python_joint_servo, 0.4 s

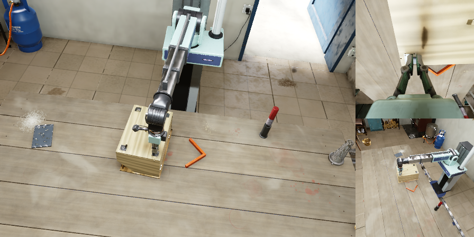R joints 7 89 130 130 0 -89 89, 766 -83 181, 0 0 -100, -100 10 0, 7. Torso joints 695. Base. Camera 1575 2 1339, -66 0 -75, -9 99 8
arm.servo_j([0.115, 1.548, 0.130, 0.130, 0.001, -1.546, 1.556])
arm.gripper.move(0.007)
torso.move(0.695)
base.move(0.000, 0.000, 0.000)

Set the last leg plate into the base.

arm.servo_j([0.117, 1.542, 0.130, 0.130, 0.001, -1.540, 1.554])
arm.gripper.move(0.000)
